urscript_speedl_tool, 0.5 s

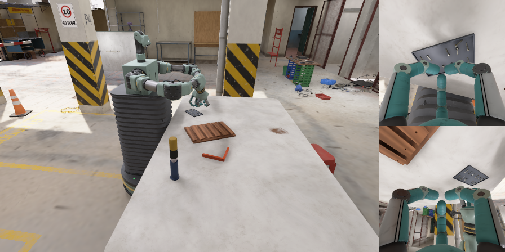R 108 546 1384, 21 85 48, -62 -26 74, 14, tips 0 -15 133, 13 7 133, -13 7 133. L 48 645 1586, -15 99 -3, 72 9 -69, 12, tips 0 14 133, 12 -7 133, -12 -7 132. Base. Camera 702, 0 47 88, 100 0 0

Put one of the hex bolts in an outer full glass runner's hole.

speedl(in_tool([0.000, 0.000, 0.000, 0.00, 0.00, 0.00]), a=5) # right
rq_move(230) # right
set_thumb([0.000, 0.000, 0.000]) # right
set_index([0.000, 0.000, 0.000]) # right
set_middle([0.000, 0.000, 0.000]) # right
speedl(in_tool([-0.075, -0.004, 0.053, -0.07, 0.19, 0.67]), a=5) # left
rq_move(234) # left
set_thumb([0.000, 0.000, 0.000]) # left
set_index([0.000, 0.000, 0.000]) # left
set_middle([0.000, 0.000, 0.000]) # left
set_base([0.000, 0.000, 0.000])
